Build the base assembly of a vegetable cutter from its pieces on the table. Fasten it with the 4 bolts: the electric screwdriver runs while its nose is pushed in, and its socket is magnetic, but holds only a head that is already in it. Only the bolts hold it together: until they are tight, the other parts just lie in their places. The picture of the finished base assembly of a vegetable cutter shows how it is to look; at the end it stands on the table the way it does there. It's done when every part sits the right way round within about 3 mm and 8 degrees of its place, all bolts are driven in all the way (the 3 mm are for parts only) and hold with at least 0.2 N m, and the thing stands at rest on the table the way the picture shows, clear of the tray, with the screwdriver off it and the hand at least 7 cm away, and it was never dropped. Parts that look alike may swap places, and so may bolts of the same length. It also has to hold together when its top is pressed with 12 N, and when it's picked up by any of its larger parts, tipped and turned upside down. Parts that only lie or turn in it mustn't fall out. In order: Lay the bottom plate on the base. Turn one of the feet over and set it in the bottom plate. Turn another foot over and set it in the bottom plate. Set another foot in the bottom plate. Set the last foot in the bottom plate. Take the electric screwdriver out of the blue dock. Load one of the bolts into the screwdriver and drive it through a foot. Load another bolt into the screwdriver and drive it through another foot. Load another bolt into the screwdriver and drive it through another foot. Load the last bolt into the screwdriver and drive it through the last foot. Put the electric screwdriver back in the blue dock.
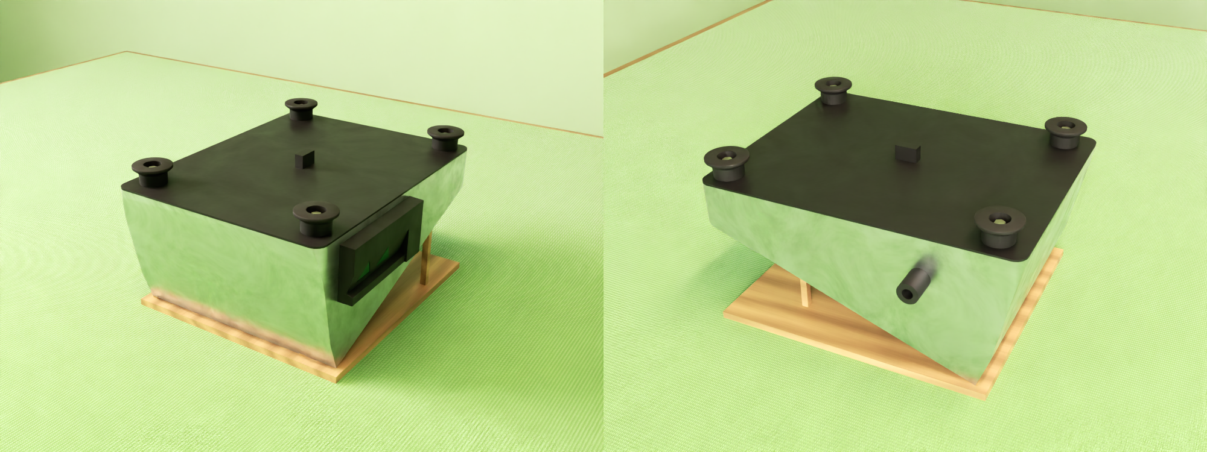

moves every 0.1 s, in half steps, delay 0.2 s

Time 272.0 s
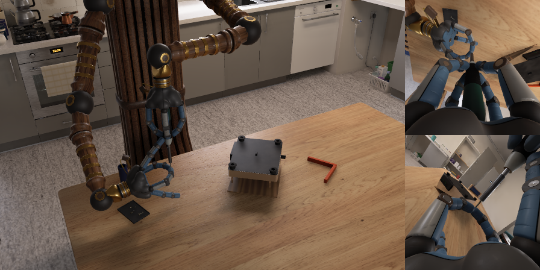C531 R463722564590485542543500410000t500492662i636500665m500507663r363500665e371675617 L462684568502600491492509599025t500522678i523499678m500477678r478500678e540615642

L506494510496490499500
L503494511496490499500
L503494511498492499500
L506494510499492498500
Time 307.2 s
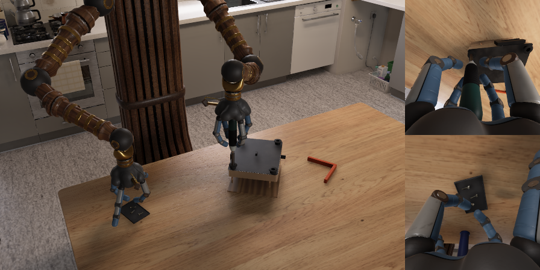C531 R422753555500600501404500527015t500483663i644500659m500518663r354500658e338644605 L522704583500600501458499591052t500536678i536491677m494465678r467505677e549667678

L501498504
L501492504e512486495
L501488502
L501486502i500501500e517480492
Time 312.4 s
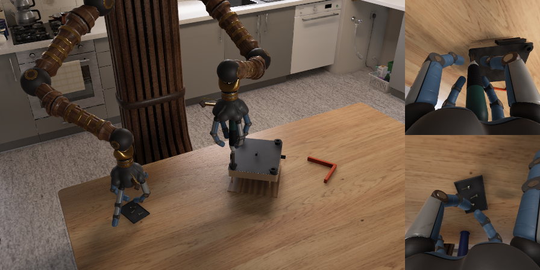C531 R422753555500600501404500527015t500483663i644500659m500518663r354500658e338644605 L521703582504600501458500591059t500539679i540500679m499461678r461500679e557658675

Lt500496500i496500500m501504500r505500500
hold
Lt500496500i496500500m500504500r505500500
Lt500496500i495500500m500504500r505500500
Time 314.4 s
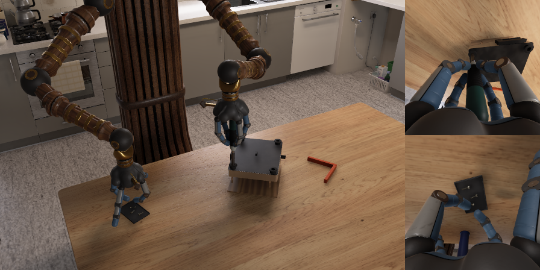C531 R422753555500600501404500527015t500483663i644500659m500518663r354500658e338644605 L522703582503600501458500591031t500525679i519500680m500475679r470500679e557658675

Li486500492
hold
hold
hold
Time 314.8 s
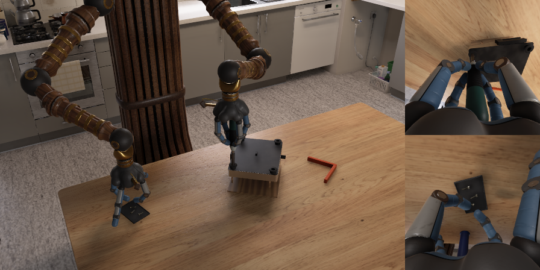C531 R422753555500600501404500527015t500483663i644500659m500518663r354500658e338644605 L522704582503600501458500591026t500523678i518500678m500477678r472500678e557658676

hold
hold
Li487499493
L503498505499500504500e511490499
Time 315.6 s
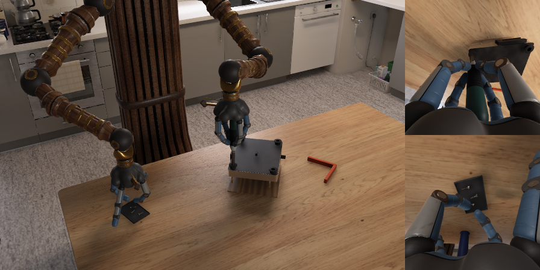C531 R422753555500600501404500527015t500483663i644500659m500518663r354500658e338644605 L522704582502600501458500591026t500523678i518500678m500477678r472500678e559657676

hold
hold
hold
hold
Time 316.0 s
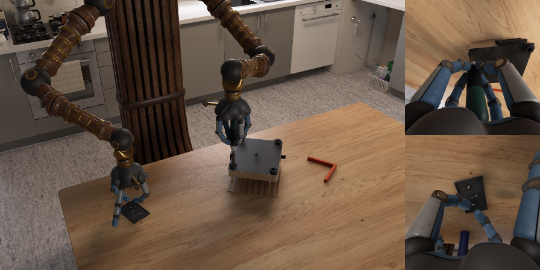C531 R422753555500600501404500527015t500483663i644500659m500518663r354500658e338644605 L522704582500600500458500591026t500523678i518500678m500477678r472500678e561656677

L501496504t500488494i483500491m500520489r519500491
L503486505t500480489i472500482m500531481r530500483e508484492
L503476505t500477486i467500477m500536476r535500478e515472490
L501470502m499537475e516470488
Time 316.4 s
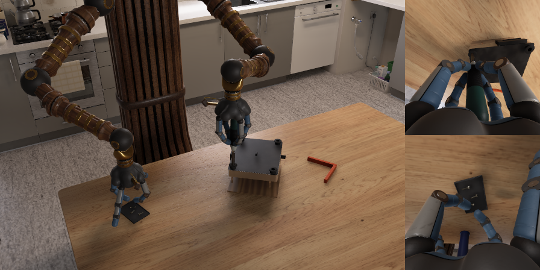C531 R422753555500600501404500527015t500483663i644500659m500518663r354500658e338644605 L522703582500600500458500591026t500522678i518500678m500477678r472500678e561656677

L499468504i467498477r534501478e516470488
L501462502e521460485
L501456502e525450486
L501462504e520456487
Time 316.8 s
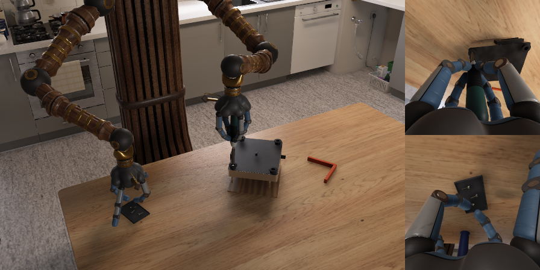C531 R422753555500600501404500527015t500483663i644500659m500518663r354500658e338645605 L522699583500600500458500591024t500522678i518501678m501478678r473500678e565651676

L501472504t500477486e513470489
L501486504
hold
Lr535501478
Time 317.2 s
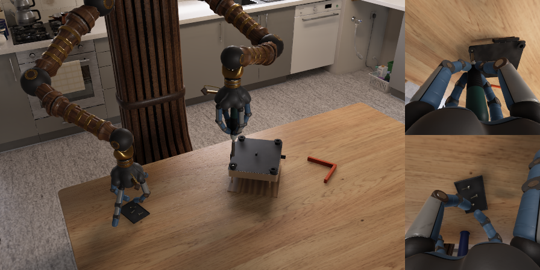C531 R422753555500600501404500527015t500483663i644500659m500518663r354500658e338645605 L522691583500600500458500591024t500522678i517501678m501478678r472500678e569643674

Li468498478
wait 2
Lr535502478
Lm498536476
hold
Lm498536475
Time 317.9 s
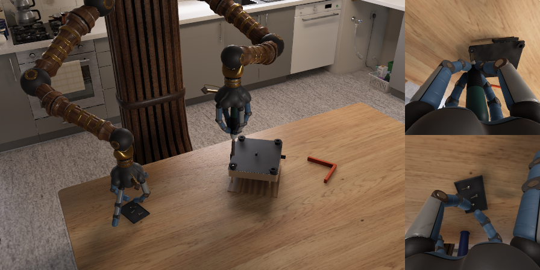C531 R422753555500600501404500527015t500483663i644500659m500518663r354500658e338645605 L522691583500600500458500591024t500522678i517501678m501478678r472500678e570642674

Li469498478
hold
Lr535501477
hold
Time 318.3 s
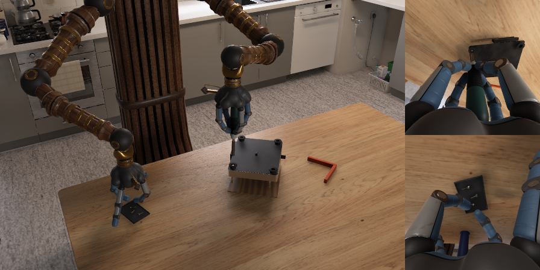C531 R422753555500600501404500527015t500483663i644500659m500518663r354500658e338645605 L522691583500600500458500591024t500522678i517500678m500478678r472501678e570642674

hold
hold
hold
Li469498479
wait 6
Li470498479
hold
hold
hold
Lr535500477
hold
Li470498480
hold
hold
hold
hold
Lm498537474
Lt501477485
Lt501477485
hold
Lt501477486
Lt501477486
Lt501477486
hold
Li471498480
Lt501477486r536501477
Lt501477486
Lt501477486
Lt501477486i471498481
Lt501477486
Lt501477486
Lt501477486
Lt501477486
Lt501477486
Lt501477486
Lt501477486r536500476
hold
hold
hold
hold
Li471497481
hold
Lm498537473r536501476
hold
hold
hold
Lt501477486i472498482
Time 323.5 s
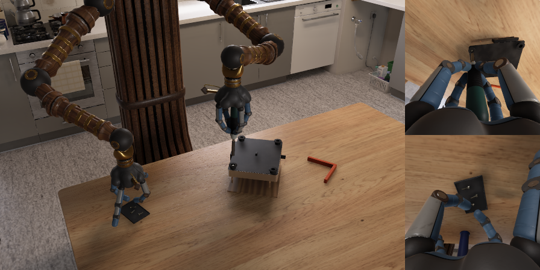C531 R422753555500600501404500527015t500483663i644500659m500518663r354500658e338645605 L522691583500600500458500591024t500522678i517500678m500478678r472500678e570642674

Lt501477486
Lt501477486
Lt501477486
Lt501477486
Rt500499500 Lt501477486r536500476
R499504504500496500500 Lt501477486
R499512504500492500500 Lt501477486m498538473
R501522504500486500500 Lt501478486
R501528504500484500500 Lt501478486
R501530502498486499500 Lt501477486
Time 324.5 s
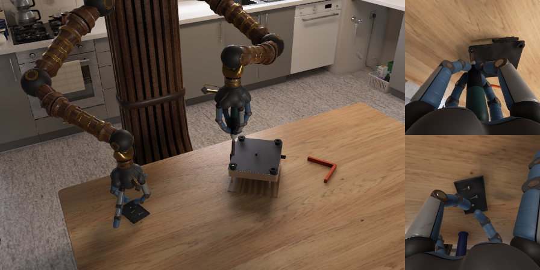C531 R422755555500600501403500523016t500482663i644500659m500518663r354500658e338645605 L522691583500600500458500591024t500522678i517500678m500478678r472500678e570642674

R501528502498488499500e520506495 Lt501477486i472497482
R501526502500492500500 Lt501477486
R502522501500494500500 Lt501478486
R499520502 Lt501478486
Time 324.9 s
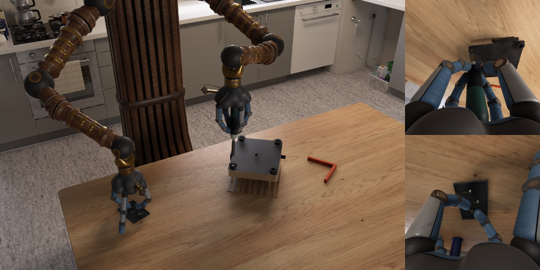C531 R422762555500600501401500512016t500482663i644500659m500518663r354500658e341647605 L522691583500600500458500591024t500522678i517500678m500478678r472500678e570642674

R499514504 Lt501478486
R501508504 Lt501477486
Lt501477486
Rm500501501 Lt501478486
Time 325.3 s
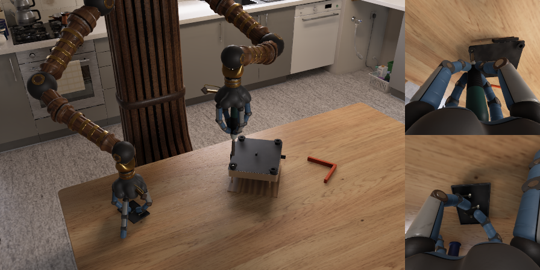C531 R422766555500600502401500511016t500482662i644500659m500518662r354500658e343649605 L522691583500600500458500591024t500522678i517500678m500478678r472500678e569642674

L501496502t501478486
Rt500500501m499501501 Lt501478486
Lt501478486i473497483
Rt500504501m500496501 Lt501478486
Rt500504500 Lt501478486
Rt500505500m500495500 Lt501478486
Rt500505500m500495500 Lt501478486
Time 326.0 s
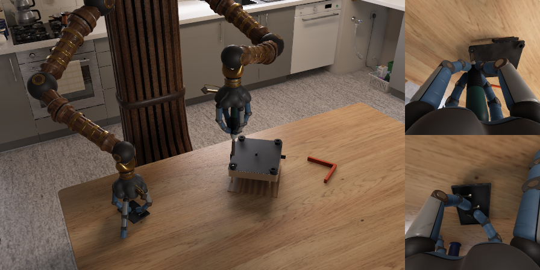C531 R422766555500600501401500511014t500483663i644500659m500517663r354500658e343649605 L522691583500600500458500591024t500522678i517500678m500478678r472500678e569642674

Rm500495500 Lt501478486
Rt500504500m500496500 Lt501478486
Rt500504501m500496501 Lt501478486m498538472
Rt500501499i501500499m500499499 Lt501478486
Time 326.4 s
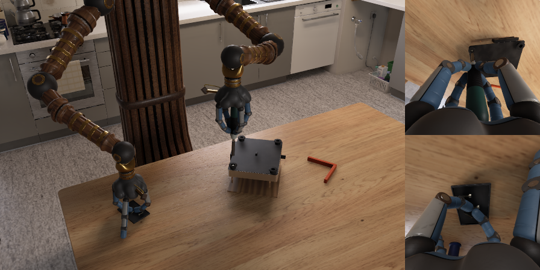C531 R422766555500600501401500511001t500490662i644500659m500510662r354500658e343649605 L522691583500600500458500591024t500522678i517500678m500478678r472500678e569642674

Rt500501498i498500502m500496497r505500504 Lt501478486
Ri495500505m500496496r507500506 Lt501478486
Rt500503498i493500506r508500506 Lt501478486r536501475
Ri493500505r508500506 Lt501478486
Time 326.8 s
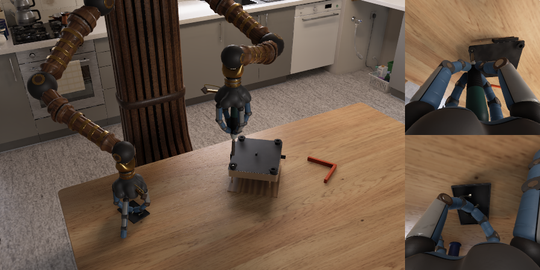C531 R422766555500600501401500511000t500491663i644500659m500509663r354500658e343649605 L522691583500600500458500591024t500522678i517500678m500478678r472500678e569642674

Ri494500505m500497499r508500506 Lt501478486
Rr508500505 Lt501478486
R499496502i494500504m500496498r508500505 Lt501478486
R501488502i497500502r507500505 Lt501478486
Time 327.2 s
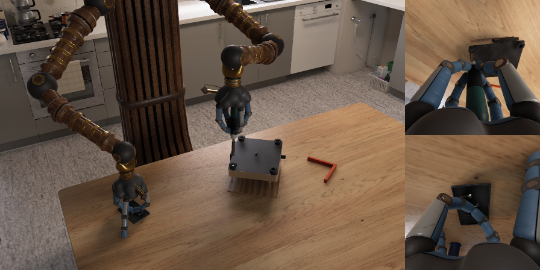C531 R422767555500600501401500511000t500491662i637500665m500508662r364500665e343649605 L522691583500600500458500591024t500522678i517500678m500478678r472500678e569642674

R501480502r507500504 Lt501478486
R501474502i496500502 Lt501478486
R499474502r502500501e499486489 Lt501478486
R499476502i496500502 Lt501478486
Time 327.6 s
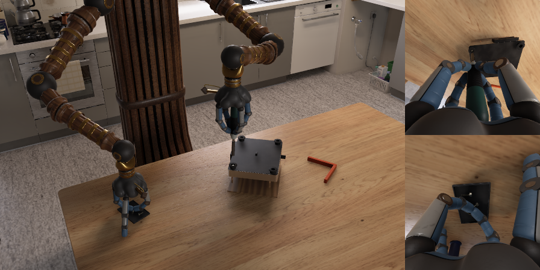C531 R422764555500600501401500511000t500492662i633500668m500508662r373500671e342648605 L522691583500600500458500591024t500522678i517500678m500478678r472500678e569642674

R499482502i496500502 Lt501478486
R501490504 Lt501478486
Rt500502499 Lt501478486
Lt501478486i474497484
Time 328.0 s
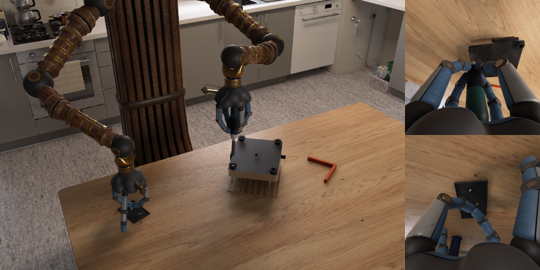C531 R422760555500600501401500511000t500492662i629500670m500508662r374500672e340646604 L522691583500600500458500591024t500522678i517500678m500478678r472500678e570642674

Lt501478486
Rr499500500 Lt501478486
Lt501478486
Lt501478486
Rr499500499 Lt501478486
Lt501478486
Lt501478486
Rr501500500 Lt501478486
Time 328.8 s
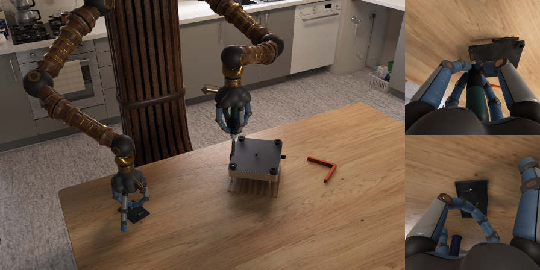C531 R422760556500600501401500511000t500492662i626500671m500508662r373500672e340646604 L522691583500600500458500591024t500522678i518500678m500478678r473500678e570642674

Lt501478486
Lt501478486
Lt501478486
Lt501478486
Lt501478486r537500475
Lt501478486
Lt501478486m497539471
Lt501478486
Lt501478486
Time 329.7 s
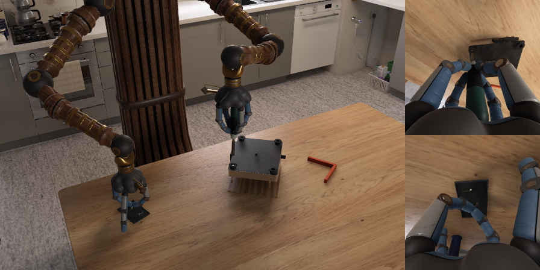C531 R422760556500600501401500511000t500492662i626500671m500508662r374500672e340646604 L522691583500600500458500591024t500522678i518500678m500478678r473500678e570642674

Lt501478486
R501496502t500504497i501500499m500493495r498500499 L495496503t501478486e499492496
R503494503499494496500t500509492m500486488 L482494504498500499500t501478486e505478491
R507492504500490492500t500515487i498500501m500478480r501500501 L468492502496502499500t501478486e504472485
R509488505501486488500i495500503m500477479r506500503 L452488500496502499500t501478486
R512484503501480482500t500515487i494500503r508500504 L438486500496504501500t501478486
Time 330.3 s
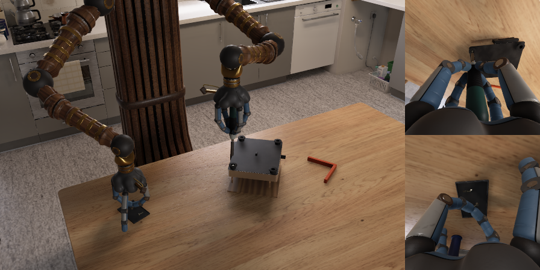C531 R423759556501600501400501509000t500492662i627500671m500508662r373500671e340645604 L521691583500600500458500591024t500522678i518500678m500478678r473500678e570640673

R514480504502476478500i494500504r507500504 L421484499494504500500t501478486e471496469
R515476504502474476500i494500503r506500503 L411482499492504498500t501478486
R515476504502472476500i495500503 L408482496492504498500t501478486
R517478505502472476500t500513489m500480482e494502507 L408482496492504498500t501478486e455492461
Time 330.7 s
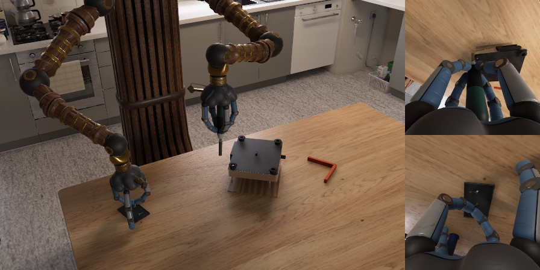C531 R425756556513599504401514494000t500492662i621500674m500508662r380500675e335646607 L507689582501600496460504592024t500522678i518500678m500478678r473500678e567638668

R515480504504472476500t500510491i501500500m500484486r499500499 L409482498492506498500t501478486
R514478502504472476500t500508493i504500498m500487489r495500498 L413482499492506500500t501478486
R517480505502474476500t500505496i507500496m500491493r492500496 L419484499492504500500t501478486e455494467
R519480505500474475500t500503498i509500495m500495496r490500495 L430486498494504500500t501478486
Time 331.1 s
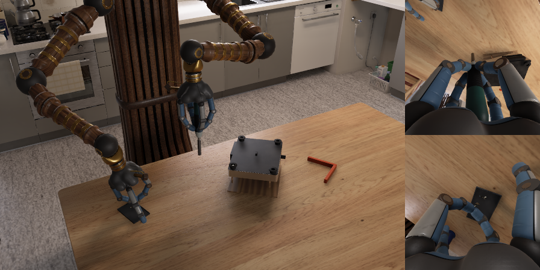C531 R429752557529595511409531474000t500493662i617500676m500507662r383500676e332646609 L486685580503600490463510593024t500522678i518500678m500478678r473500678e557637659

R519478505499474475500t500502498i511500494m500496497r489500494 L447490490494504498500t501478486i475497485
R519480505497474472500i511500494r490500494 L463498484494502498500t501478486
R517482505495476472500i509500494r492500495 L472502482496502501500t502478486
R519482505493478471500i506500496r494500496 L479504480496502501500t502478486e479490484
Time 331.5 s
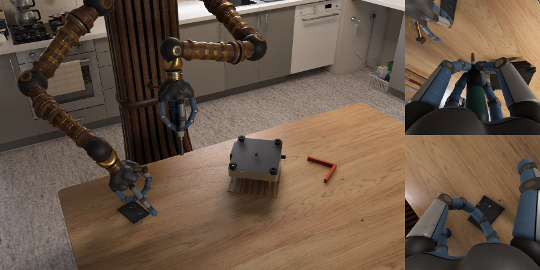C531 R434747558544588519423547456000t500492662i627500671m500507662r373500671e332649612 L471683578503599486466515593024t500522678i518500678m500478678r473500678e547636653

R517482505491480471500r496500497 L485502479t502478486
R517482505491480471500i502500498 L492500483t502478486
R515480504491480471500i501500499 L496500493498502499500t502478486
R517480505491480471500r499500499 Lt502478486
